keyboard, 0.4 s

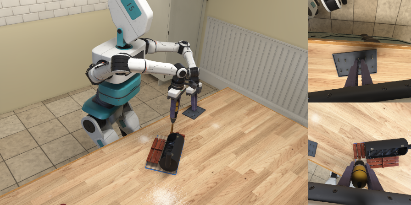R 161 892 1251, 0 100 0, -48 0 -88, 36. L 333 1071 1573, 14 99 -10, 60 0 80, 9. Base. Camera 1094, 3 55 83, 100 -6 0

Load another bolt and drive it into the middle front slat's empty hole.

R> f2 w1 x10 L> f5 s1
